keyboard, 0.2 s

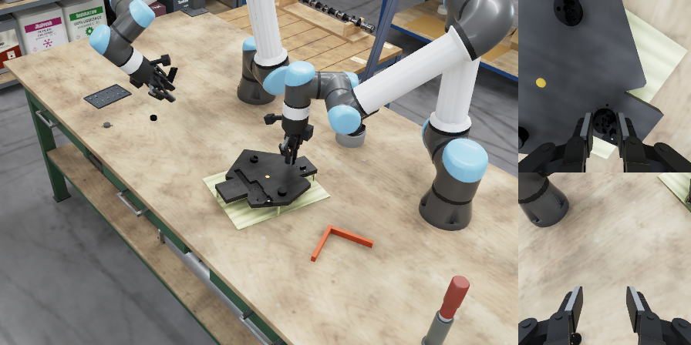R -254 890 1454, 61 75 24, 13 21 -97, 47. L 137 959 1230, 0 100 0, 52 0 85, 25. Camera 1063, 3 64 77, 100 -4 0

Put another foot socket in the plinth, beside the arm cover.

R> a30 f9 w33 k6 q2 j14 L> f9 s1 x25
